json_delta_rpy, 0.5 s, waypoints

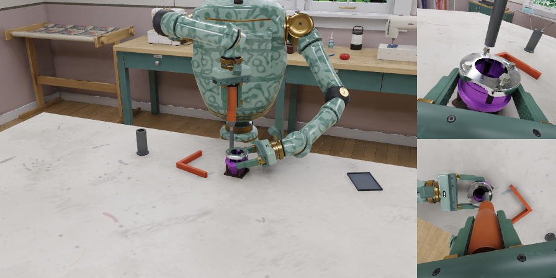R 540 28 252, 0 1 -100, 53 -85 -1, 34. L 526 49 50, 25 -94 -21, -97 -26 0, 80. Base. Camera 1846 183 705, -90 -16 -40, -17 99 -1

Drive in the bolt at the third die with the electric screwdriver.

{"right": {"position": {"x": -4.2, "y": -10.9, "z": 1.1}, "rotation": {"roll": -0.2, "pitch": 0.3, "yaw": 0.0}, "grip": 0.01}, "left": {"position": {"x": 0.0, "y": -0.3, "z": -0.2}, "rotation": {"roll": 0.0, "pitch": -0.1, "yaw": 0.1}, "grip": 0.62}, "base": {"forward": -0.1, "left": 0.0, "turn_left": 0.0}}
